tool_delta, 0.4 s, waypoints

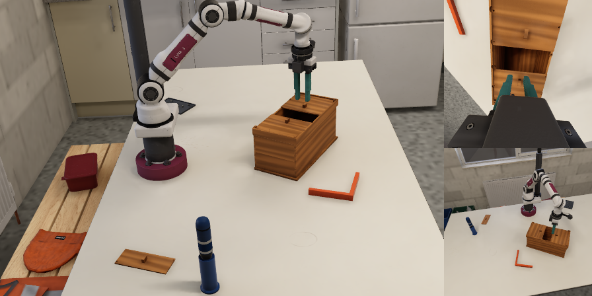R 206 775 1679, 1 100 0, -84 1 54, 24. Camera 975, -4 49 87, 100 8 0

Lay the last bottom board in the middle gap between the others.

R658486496499501494500
